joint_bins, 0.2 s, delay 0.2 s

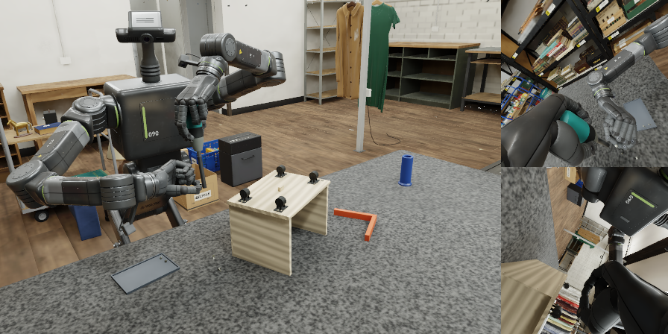R joints 70 43 -59 80 -33 75 19, 522 -87 214, 40 89 -22, -91 41 2, 0, tips 17 39 107, 19 51 108, 6 45 63, -10 43 56, -22 42 51. L joints 116 11 -83 75 104 -64 -1, 523 -101 353, 8 -5 -100, -39 92 -7, 28, tips 15 -21 124, 24 -62 126, 6 -65 125, -10 -43 56, -22 -42 51. Torso joints 224. Base. Camera 1336 -492 600, -77 53 -35, 57 82 -4

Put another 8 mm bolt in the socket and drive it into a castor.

128 128 128 128 128 128 128 0 128 128 128 128 128 128 128 128 128 128 128 128 128 128 128 128 128 128 127 128 128 128 35 128 128 128 128 128 128 128 128 128 128 128 128 128 128 128 128 128 128 128
